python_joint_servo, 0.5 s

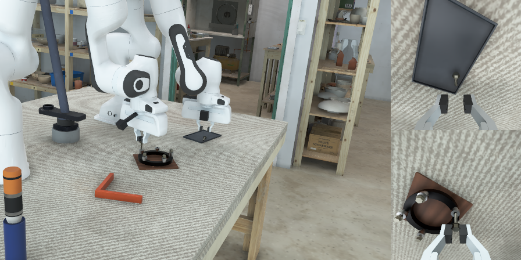R joints 3 19 42 147 -36 22 -173, 332 -20 75, 0 0 -100, -95 32 0, 10. L joints -111 -24 130 151 57 22 65, 449 304 55, 0 0 -100, 99 14 0, 22. Camera 952 -1217 528, -32 90 -29, 93 36 9
right.servo_j([0.050, 0.337, 0.735, 2.569, -0.637, 0.385, -3.028])
right.gripper.move(0.010)
left.servo_j([-1.932, -0.426, 2.275, 2.643, 1.000, 0.384, 1.131])
left.gripper.move(0.022)

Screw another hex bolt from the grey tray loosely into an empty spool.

right.servo_j([0.049, 0.339, 0.730, 2.569, -0.642, 0.382, -3.028])
right.gripper.move(0.005)
